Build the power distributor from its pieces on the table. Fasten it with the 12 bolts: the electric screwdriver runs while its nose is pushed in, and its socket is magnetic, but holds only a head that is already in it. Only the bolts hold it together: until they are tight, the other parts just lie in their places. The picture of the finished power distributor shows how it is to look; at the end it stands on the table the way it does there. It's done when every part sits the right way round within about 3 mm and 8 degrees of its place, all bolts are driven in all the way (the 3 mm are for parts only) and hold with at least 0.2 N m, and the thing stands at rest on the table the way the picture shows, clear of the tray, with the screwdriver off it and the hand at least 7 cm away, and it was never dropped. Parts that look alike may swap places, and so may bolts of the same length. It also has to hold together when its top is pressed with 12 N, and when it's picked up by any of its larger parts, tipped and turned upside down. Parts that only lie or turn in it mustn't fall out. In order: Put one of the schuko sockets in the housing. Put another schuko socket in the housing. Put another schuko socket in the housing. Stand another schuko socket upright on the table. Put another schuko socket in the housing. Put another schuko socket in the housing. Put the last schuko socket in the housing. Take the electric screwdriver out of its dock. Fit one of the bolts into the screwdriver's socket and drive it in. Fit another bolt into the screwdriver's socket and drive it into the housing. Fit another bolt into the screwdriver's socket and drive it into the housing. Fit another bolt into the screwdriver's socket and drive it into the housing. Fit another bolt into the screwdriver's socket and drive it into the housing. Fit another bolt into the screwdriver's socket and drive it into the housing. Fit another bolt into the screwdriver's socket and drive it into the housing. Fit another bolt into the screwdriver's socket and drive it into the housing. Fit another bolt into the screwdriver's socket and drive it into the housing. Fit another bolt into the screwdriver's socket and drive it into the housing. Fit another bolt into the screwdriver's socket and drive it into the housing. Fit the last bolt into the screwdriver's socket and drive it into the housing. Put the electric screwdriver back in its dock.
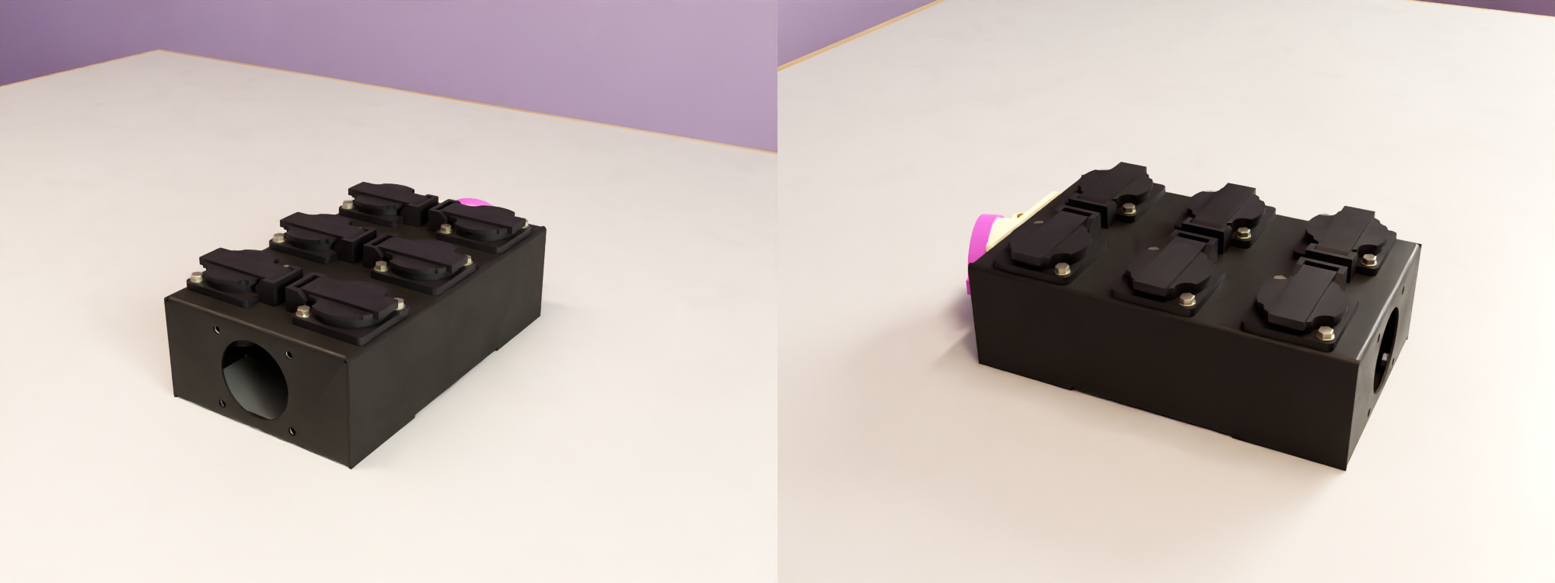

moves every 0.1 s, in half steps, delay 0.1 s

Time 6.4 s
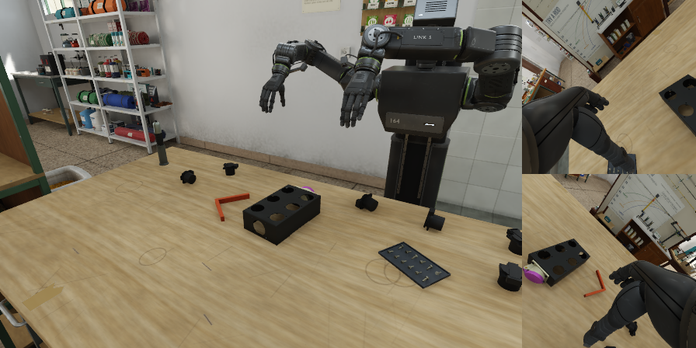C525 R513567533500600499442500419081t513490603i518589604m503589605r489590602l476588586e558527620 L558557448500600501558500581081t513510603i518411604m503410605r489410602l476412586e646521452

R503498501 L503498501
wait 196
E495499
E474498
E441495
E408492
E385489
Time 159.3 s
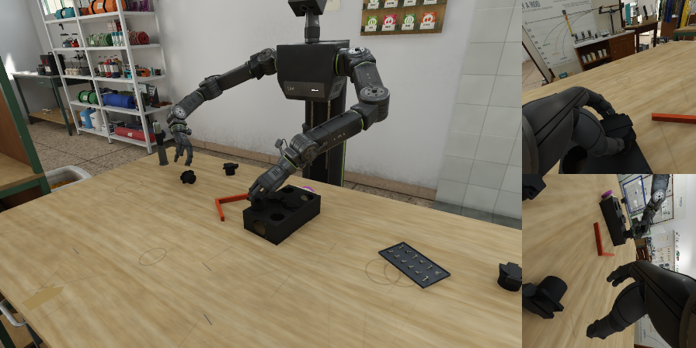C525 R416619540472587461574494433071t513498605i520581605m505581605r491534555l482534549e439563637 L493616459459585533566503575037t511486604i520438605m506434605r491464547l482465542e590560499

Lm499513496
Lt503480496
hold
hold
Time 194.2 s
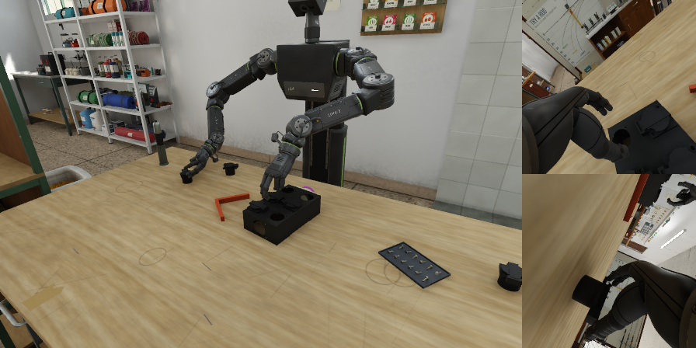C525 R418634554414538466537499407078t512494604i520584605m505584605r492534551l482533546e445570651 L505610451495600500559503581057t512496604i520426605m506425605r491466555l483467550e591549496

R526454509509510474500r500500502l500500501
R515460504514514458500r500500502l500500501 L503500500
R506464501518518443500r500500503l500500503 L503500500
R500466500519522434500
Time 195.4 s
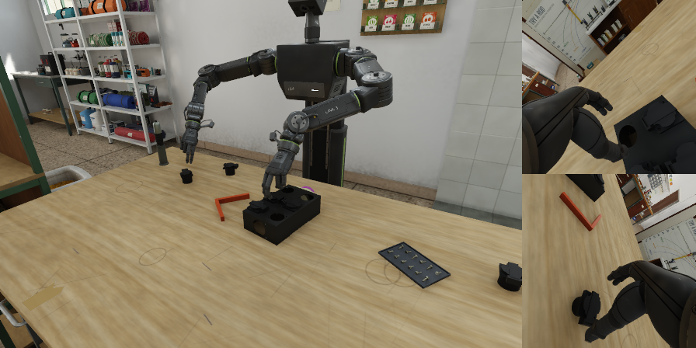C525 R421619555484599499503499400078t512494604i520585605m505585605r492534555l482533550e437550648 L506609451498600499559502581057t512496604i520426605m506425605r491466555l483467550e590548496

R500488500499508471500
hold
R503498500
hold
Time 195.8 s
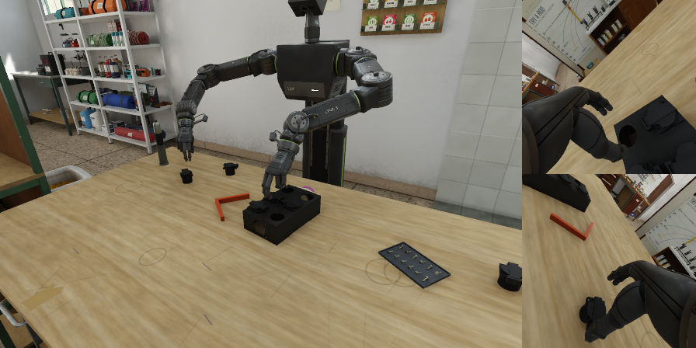C525 R421618555500600499499499400078t512494604i520585605m505585605r492534555l482533550e437550647 L506609451498600499559502581057t512496604i520426605m506425605r491466555l483467550e590548496

hold
hold
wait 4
B500504500
B500514500
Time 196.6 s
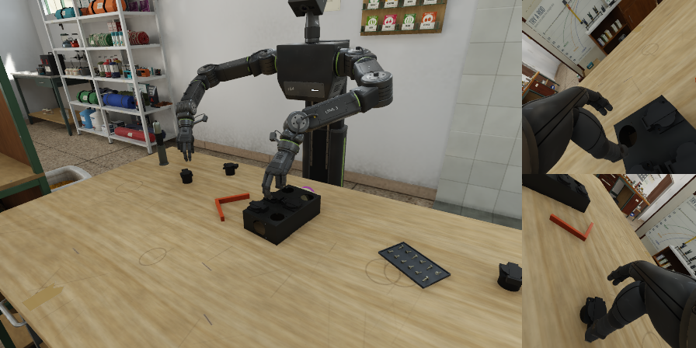C525 R421618555501600499499499400078t512494604i520585605m505585605r492534555l482533550e437550647 L506609451498600499559502581057t512496604i520426605m506425605r491466555l483467550e591548496

B500528500
B500541500
B500551500
B499559500
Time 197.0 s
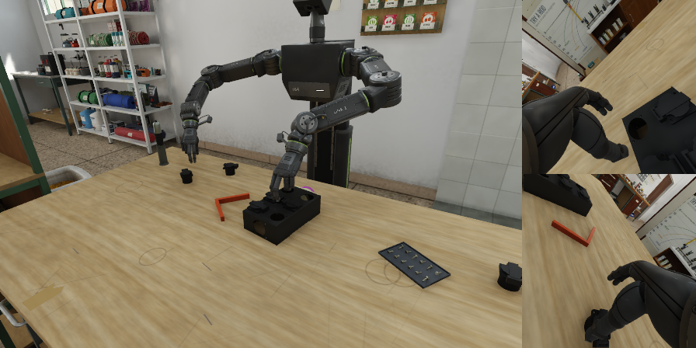C525 R432618548501600499498499400078t512494604i520585605m505585605r492534555l482533550e450550638 L517609443498600498559502581057t512496604i520426605m506425605r491466555l483467550e604548486

B499563500
B500565500
B500563500
B500559500
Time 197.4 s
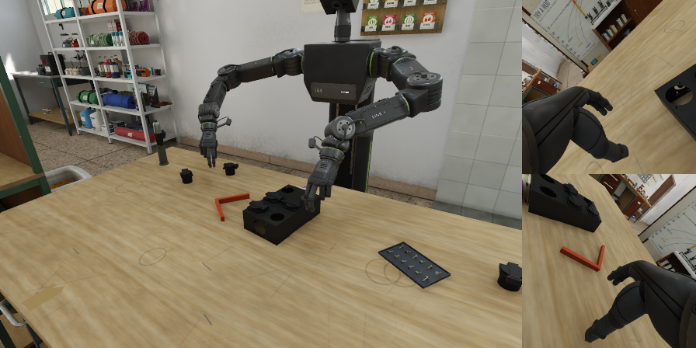C525 R454618532501600499499499400078t512494604i520585605m505585605r492534555l482533550e472550622 L539609428498600499559503581057t512496604i520426605m506425605r491466555l483467550e626548471

B500552500
B500543500
B499531500
B499518500
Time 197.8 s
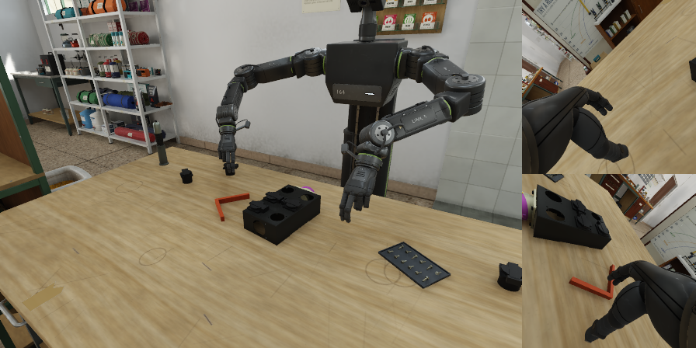C525 R472618520500600499499499400078t512494604i520585605m505585605r492534555l482533550e487550612 L556610415497600499559502581057t512496604i520426605m506425605r491466555l483467550e641548460

hold
hold
hold
hold
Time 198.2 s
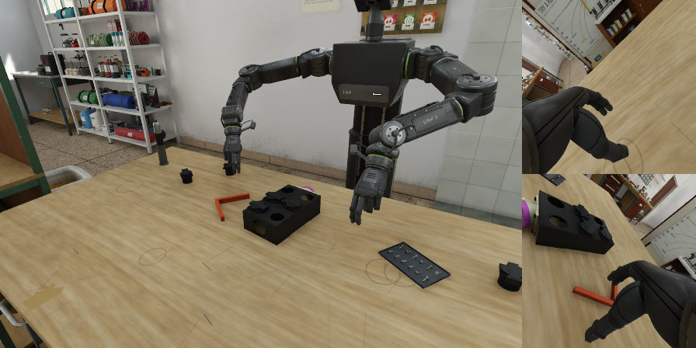C525 R473618519501600499498499400078t512494604i520585605m505585605r492534555l482533550e489550611 L557609415498600498559502581057t512496604i520426605m506425605r491466555l483467550e642548459

hold
hold
hold
hold
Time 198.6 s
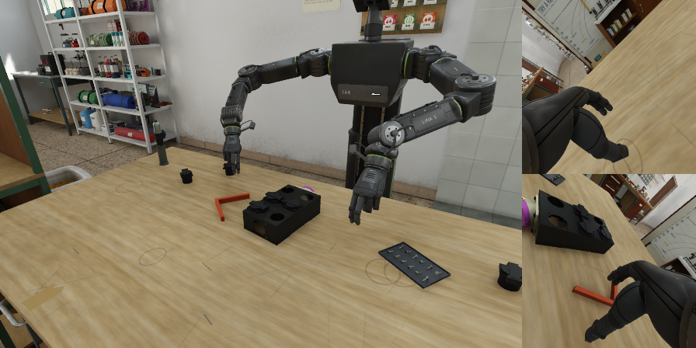C525 R473618519501600499499499400078t512494604i520585605m505585605r492534555l482533550e489550611 L558609414498600499559502581057t512496604i520426605m506425605r491466555l483467550e642548459

hold
hold
hold
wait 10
L513500498t500504500i500496500m500497500
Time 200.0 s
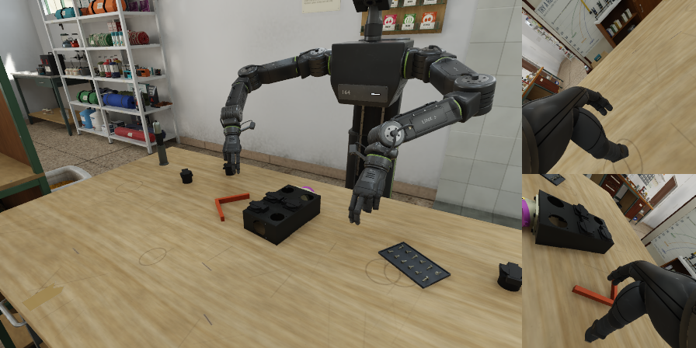C525 R473618519501600499498499400078t512494604i520585605m505585605r492534555l482533550e489550611 L558609414498600499559502581057t512496604i520426605m506425605r491466555l483467550e642548459

L536500492
L565502481500498500500i500496500m500496500
L595506471t500507500i500492500m500492500
L618508462502498499500t500507500
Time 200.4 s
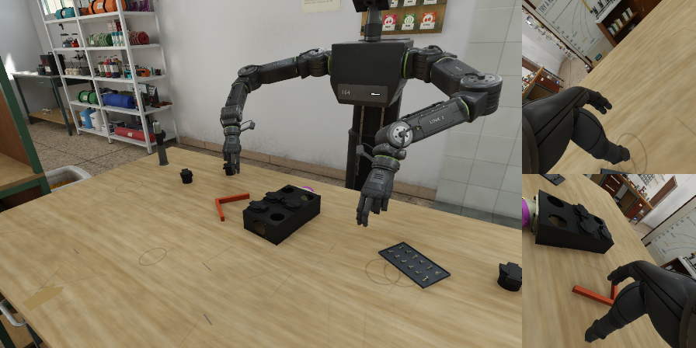C525 R473618519501600499499499400078t512494604i520585605m505585605r492534555l482533550e489550611 L569610411498600498558502581072t512503604i520418605m506418606r491466555l483467550e649548459

L629508457502498499500e588492506
L633506456502496499500
L636506456
L639506457
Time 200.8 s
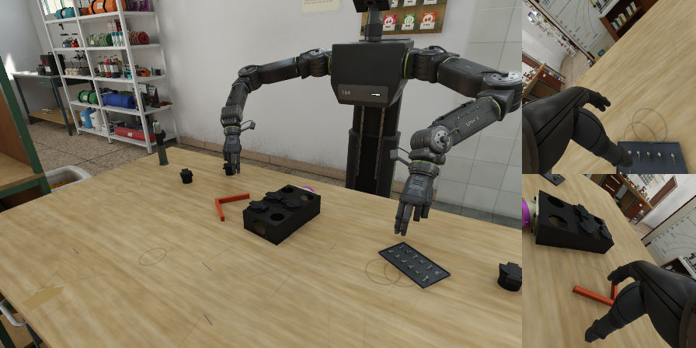C525 R473618519501600499499499400078t512494604i520585605m505585605r492534555l482533550e489550611 L588611404498600499557502582078t512506604i520415605m506416605r491466555l483467550e665547461

L638506455502498499500
L636508456502496499500e563490519
L633508456
L633508456
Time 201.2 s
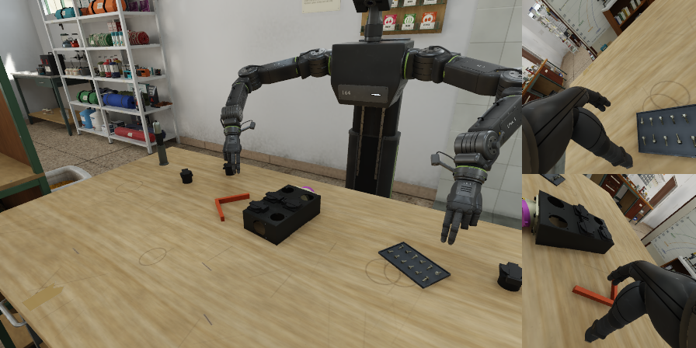C525 R473618519501600499499499400078t512494604i520585605m505585605r492534555l482533550e489550611 L611613397499600500556501583078t512506604i520415605m506416605r491466555l483467550e677546464

L633508456502498499500
L629508457502496499500
L618508459
L595516468
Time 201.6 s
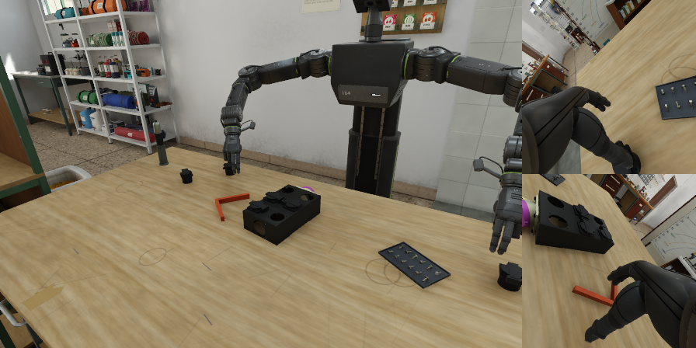C525 R473618519501600499499499400078t512494604i520585605m505585605r492534555l482533550e489550611 L632615389499600501554500584078t512506604i520415605m506416605r491466555l483467550e684546467

L562528483
L530532493
hold
L504510502
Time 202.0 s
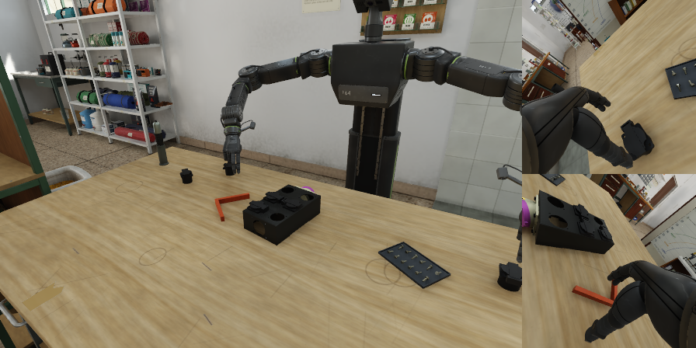C525 R473618519501600499498499400078t512494604i520585605m505585605r492534555l482533550e489550611 L640619386499600501554500584078t512506604i520415605m506415605r491466555l483467550e684549468

hold
hold
hold
hold
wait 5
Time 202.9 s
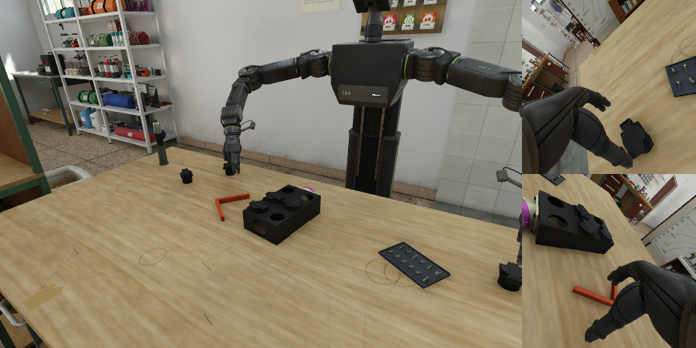C525 R473618519501600499498499400078t512494604i520585605m505585605r492534555l482533550e489550611 L640620386499600501554500584078t512506604i520415605m506415605r491466555l483467550e684549468

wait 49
L501510502
L501526502
L501546502
L501556502499502498500
L502556503e471526494
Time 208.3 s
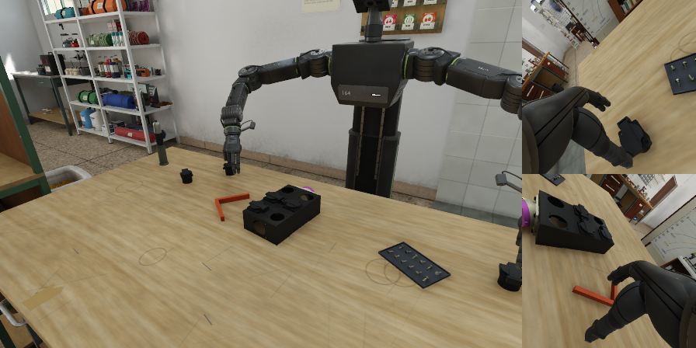C525 R473618519501600499498499400078t512494604i520585605m505585605r492534555l482533550e489550611 L641625386499600501554500584078t512506604i520415605m506415605r491466555l483467550e682552468

L502550503
L505542504
L502536503
L502526503
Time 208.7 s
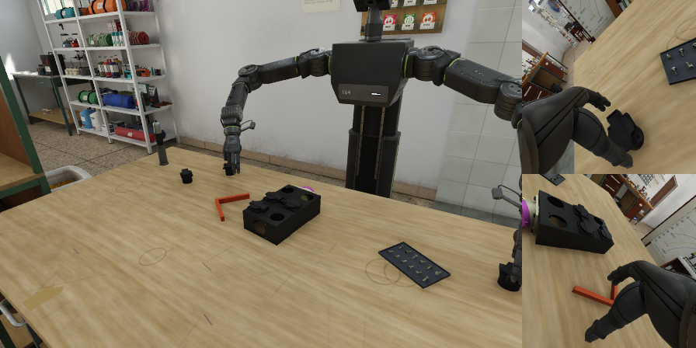C525 R473618519501600499498499400078t512494604i520585605m505585605r492534555l482533550e489550611 L641633386500600500555500584078t512506604i520415605m506415605r491466555l483467550e678556467

hold
hold
hold
Lt501498500i500502500m500501500
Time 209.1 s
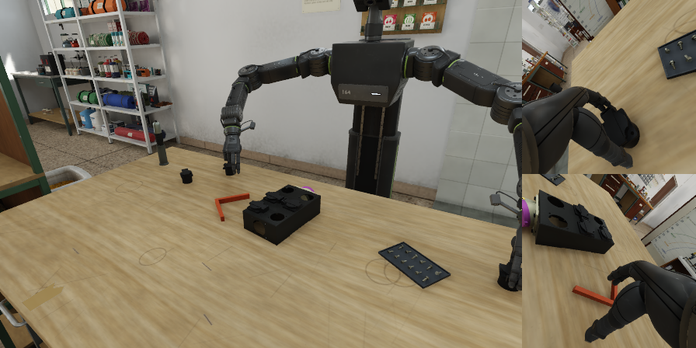C525 R473618519501600499498499400078t512494604i520585605m505585605r492534555l482533550e489550611 L641636387500600500555500584077t512506604i520416605m506416605r491466555l483467550e677558467

Lt501494500i500506500m500505500
hold
Lt500495500i500505500m500505500
Lt500494500i500505500m500505500
Lt500494500i500506500m500505500
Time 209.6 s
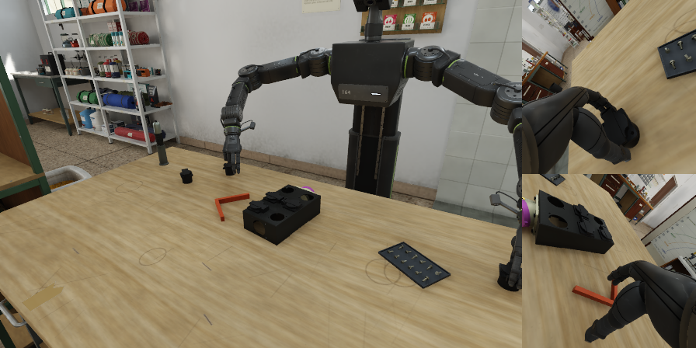C525 R473618519501600499498499400078t512494604i520585605m505585605r492534555l482533550e489550611 L641636387500600500555500584064t513499604i520423605m506422605r491466555l483467550e677558467

Lt500494500i500505500m500505500
Lt500499500i500500501m500505500
Lt500494500i500503500m500502499
Lt500485500i500508500m500505499r500500498l500500498
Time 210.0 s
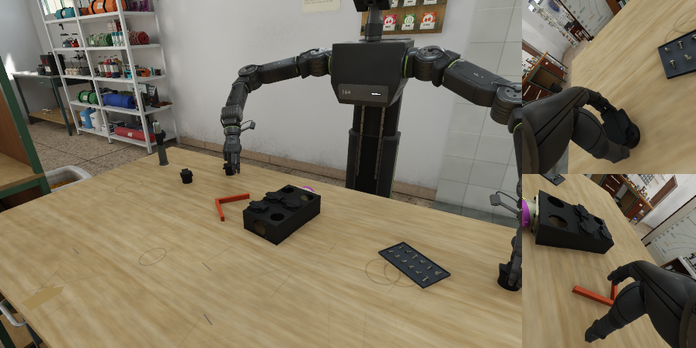C525 R473618519501600499499499400078t512494604i520585605m505585605r492534555l482533550e489550611 L641636387500600500555500584059t513497604i520425605m506425605r491466555l483467550e677558467

Lt501476499i499512500m500509499
Lt501476498m499510499r500500497l500500498
Li499513500m499511499l500500498
Lr500500498
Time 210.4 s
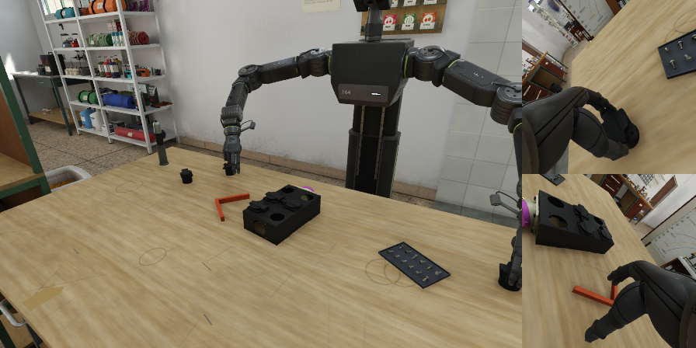C525 R473618519501600499498499400078t512494604i520585605m505585605r492534555l482533550e489550611 L641636387500600500555500584057t513494605i520425606m505425605r491466552l482467548e677558467

Lr500500498l500500498
Lr500500498
Lr500500498l500500498
Lr500500498
Lr500499498l500499498
Lr500499498
hold
Lr500499499l500499499
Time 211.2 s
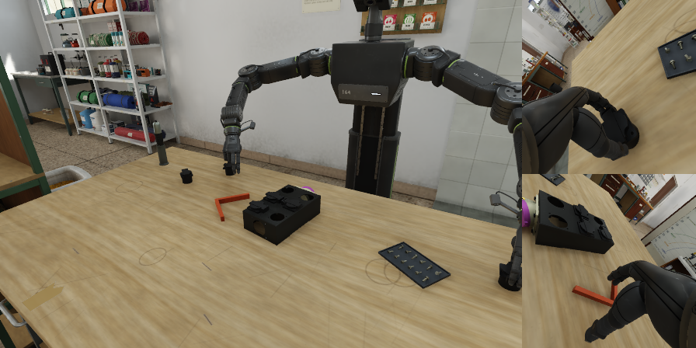C525 R473618519501600499498499400078t512494604i520585605m505585605r492534555l482533550e489550611 L641636387500600500555500584057t513494605i520425606m505425605r492465548l482465543e677558467

hold
Lr500499499
Lr500499499
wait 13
Lm500512499
hold
Li499513499
hold
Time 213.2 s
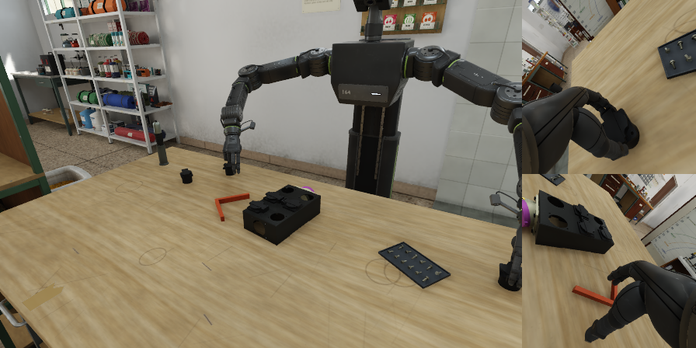C525 R473618519501600499498499400078t512494604i520585605m505585605r492534555l482533550e489550611 L641636387500600500555500584057t513494605i520425606m505425605r492464547l482465543e677558467

hold
Lm500511499
hold
hold
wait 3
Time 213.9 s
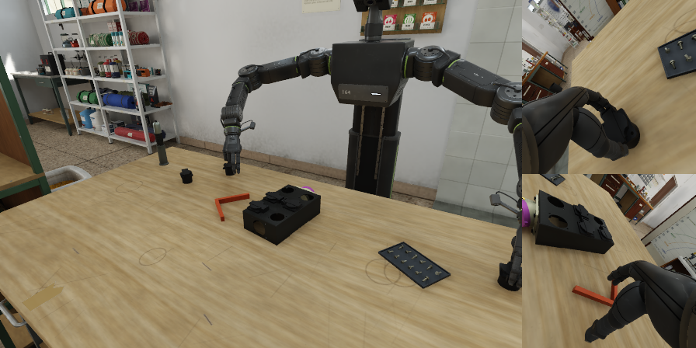C525 R473618519501600499498499400078t512494604i520585605m505585605r492534555l482533550e489550611 L641636387500600500555500584057t513494605i520425605m505425605r492464547l482465543e677558467

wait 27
L500496503
L498480501
L495460503500502500500
L477440519500510500500
L456430539502520499500
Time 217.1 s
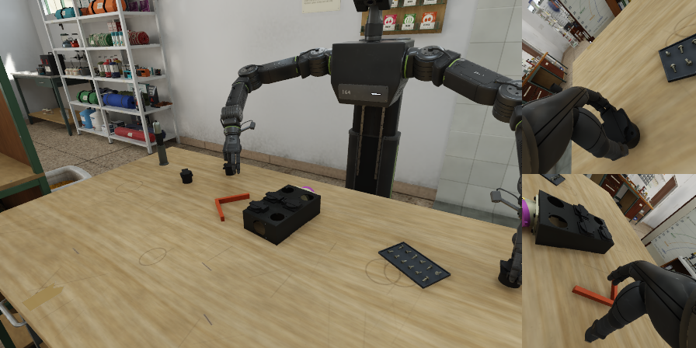C525 R473618519501600499499499400078t512494604i520585605m505585605r492534555l482533550e489550611 L640631387500600500556500583057t513494605i520425605m505425605r492464547l482465543e680554467

L435426557502530499500
L422422566504536499500
L412426573504540499500
L406430578506542498500e505470497
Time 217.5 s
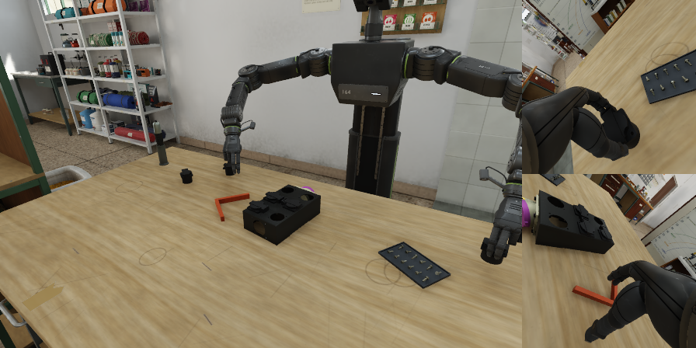C525 R473618519501600499498499400078t512494604i520585605m505585605r492534555l482533550e489550611 L628619397501600501571498571057t513494605i520425605m505425606r492464547l482465543e685548468

L402444583505544497500
L400460587505546497500
L398476588505548497500
L397486586505548497500
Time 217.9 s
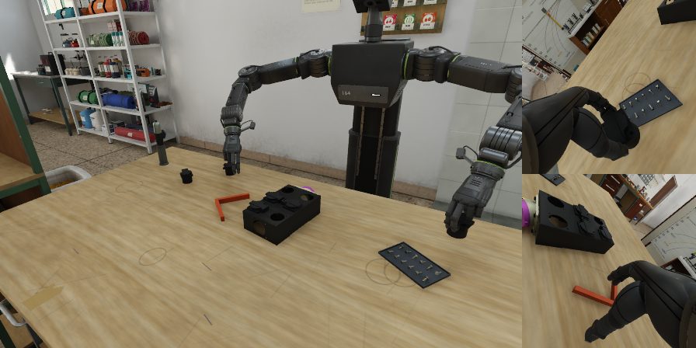C525 R473618519501600499499499400078t512494604i520585605m505585605r492534555l482533550e489550611 L612612410504600503586495550056t513494605i520425605m505425606r492464547l482465543e684545467

L395494587505548497500
L392498590504550495500e442506478
L390500591502550496500
L393500591502550496500
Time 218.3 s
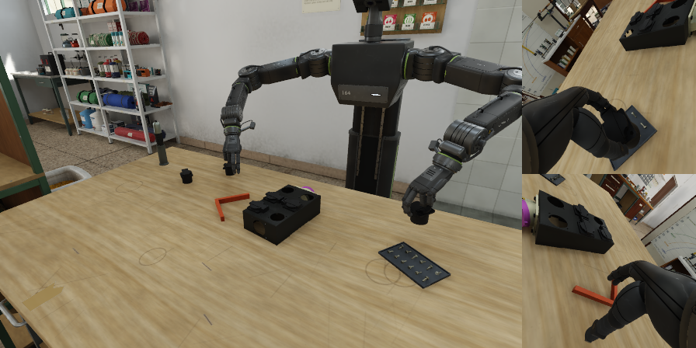C525 R473618519501600499498499400078t512494604i520585605m505585605r492534555l482533550e489550611 L594611425508600503597492524056t513494605i520426605m505425606r492464547l482465543e675546464

L393500591502548496500
L395496590502548496500e414508480
L394498589502548496500
L397498589501548494500
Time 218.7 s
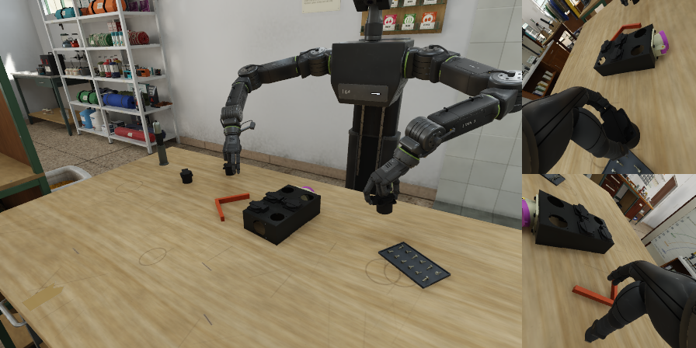C525 R473618519501600499498499400078t512494604i520585605m505585605r492534555l482533550e489549610 L575611440511599501599489496056t513494605i520426605m505425606r492464547l482465543e662548460

L395498587499548496500
L395496587499548496500e390508498
L395496587499548496500
L395498587499548496500
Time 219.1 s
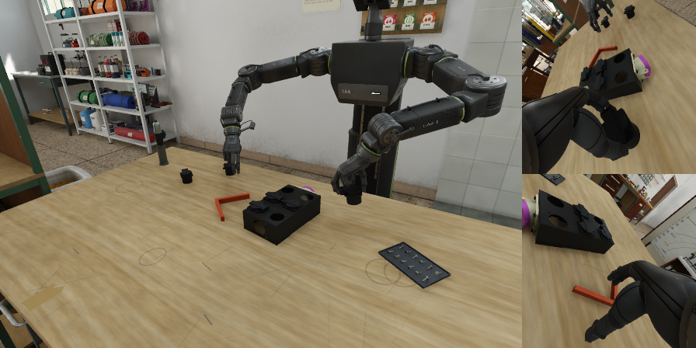C525 R473618519501600499498499400078t512494604i520585605m505585605r492534555l482533550e489550611 L555611456515599497592485465056t513494605i520426605m506425606r492464547l482465543e644549460

L397498589499548496500
L398500588498548497500e375508531
L403502584498546497500
L410506577498542497500
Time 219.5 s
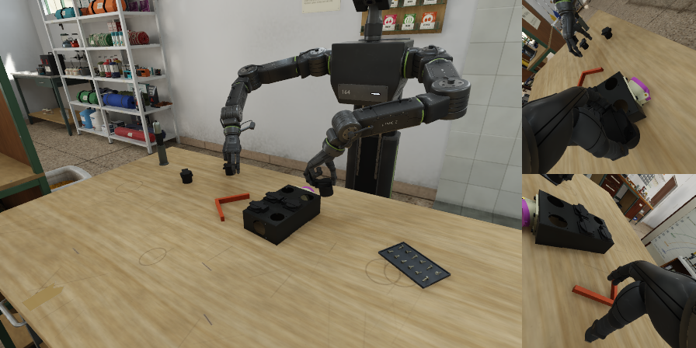C525 R473618519501600499498499400078t512494604i520585605m505585605r492534555l482533550e489550611 L540612468516598492581483443056t513494605i520426605m506425606r492464547l482465543e623551464

L436516555499530498500
L467528533
L493528515
hold
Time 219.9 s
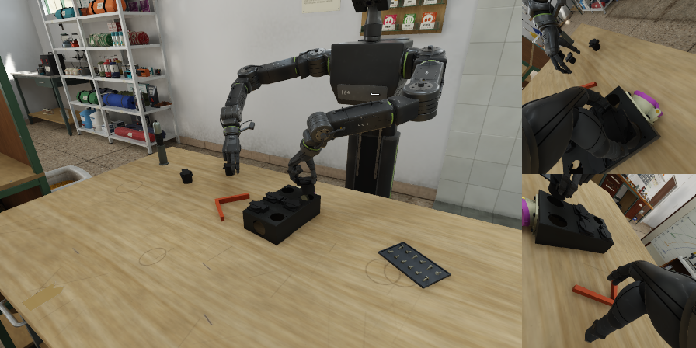C525 R473618519501600499498499400078t512494604i520585605m505585605r492534555l482533550e489550611 L531616476516598490572481433056t513494605i520426605m506425606r492464547l482465543e612554470

hold
L503500500
hold
hold
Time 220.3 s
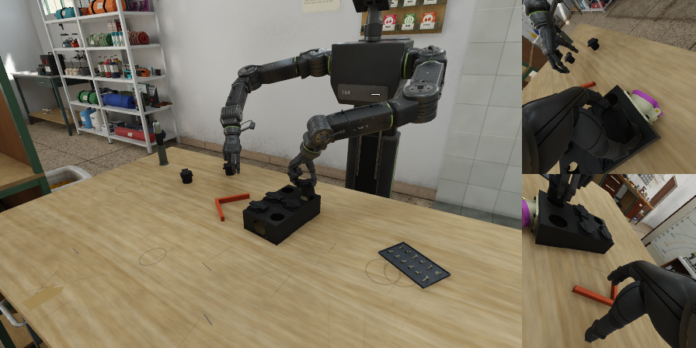C525 R473618519501600499499499400078t512494604i520585605m505585605r492534555l482533550e489550611 L531616476516598490572482433056t513494605i520426605m506425606r492464547l482465543e612554470

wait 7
Lt502478498
hold
hold
hold
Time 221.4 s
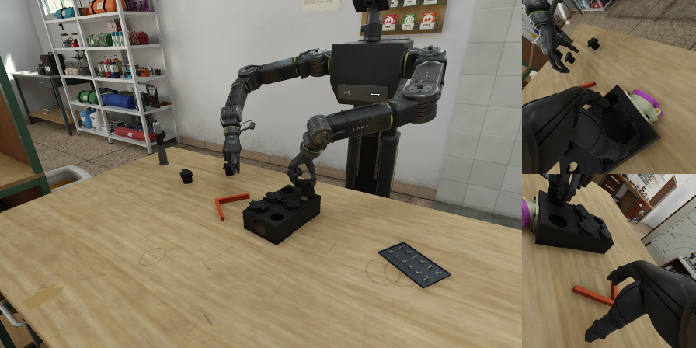C525 R473618519501600499498499400078t512494604i520585605m505585605r492534555l482533550e489550611 L531616476516598490572482433056t513494605i520426605m506425606r492464547l482465543e612554470

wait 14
Lt501478498
hold
hold
hold
hold
hold
hold
hold
hold
hold
hold
Lt500478498
hold
hold
hold
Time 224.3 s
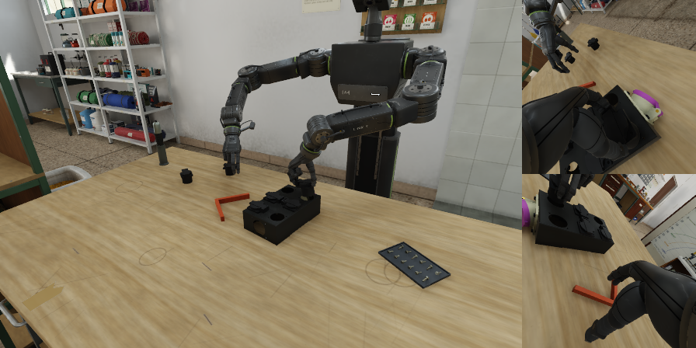C525 R473618519501600499498499400078t512494604i520585605m505585605r492534555l482533550e489550611 L531616476516598490572482433056t512494605i520426605m506425606r492464547l482465543e612554470

hold
hold
hold
hold
hold
Lt502478498
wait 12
L503500500497502502500
L503502500495504506500
L503504500493504507500
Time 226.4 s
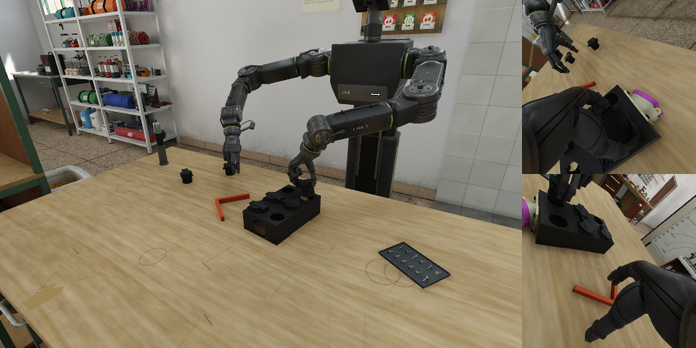C525 R473618519501600499498499400078t512494604i520585605m505585605r492534555l482533550e489550611 L531617476515598488572482433056t513494605i520426605m506425606r492464547l482465543e613554470

L503506500495504506500
L503508500
L502508503
L501506504
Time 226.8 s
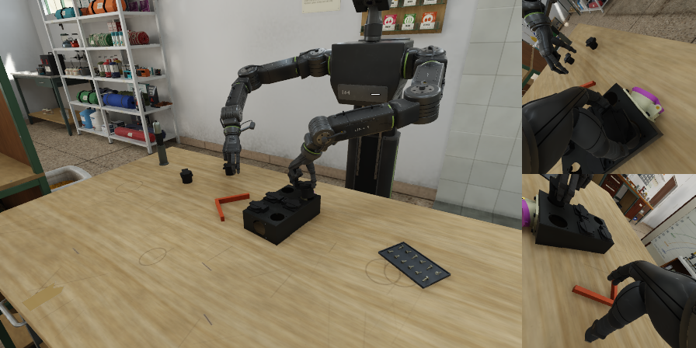C525 R473618519501600499498499400078t512494604i520585605m505585605r492534555l482533550e489550611 L531618476512598486571482432056t513494605i520426605m506425606r492464547l482465543e613555469

L501502504
L498500504
L496498505
L496498505501500502500
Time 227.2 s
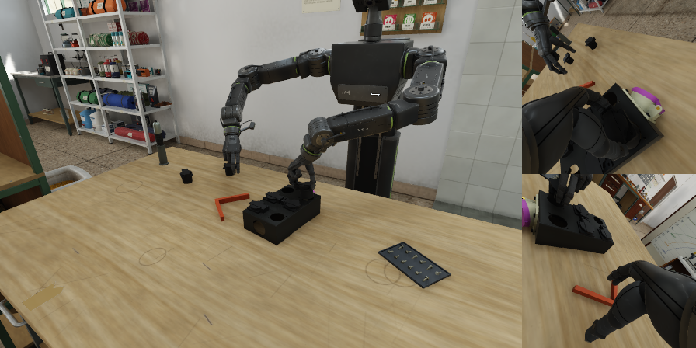C525 R473618519501600499498499400078t512494604i520585605m505585605r492534555l482533550e489550611 L530619476512598486571482432056t513494605i520426605m506425606r492464547l482465543e613556470

L500498503503500505500
L503500500505500507500t502478497m499510499
L503500500506500508500e508504497
L504502499506500508500
